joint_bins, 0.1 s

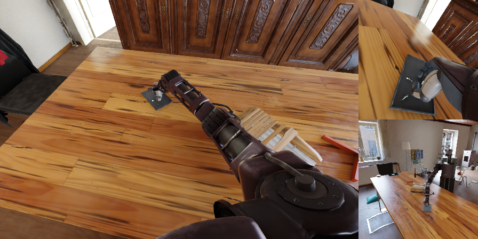R joints 49 19 -35 55 36 -55 22, 668 -154 18, 1 21 -98, 100 -5 0, 5, tips 15 27 90, 15 52 91, 6 36 62, -8 34 56, -18 33 50. Torso joints 623. Base. Head -24 53. Camera 119 -32 576, 55 -24 -80, -41 -91 0

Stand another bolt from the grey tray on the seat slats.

127 127 128 128 127 129 129 15 128 128 128 128 128 128 128 128 128 128 128 128 128 128 128 128 128 128 128 128 128
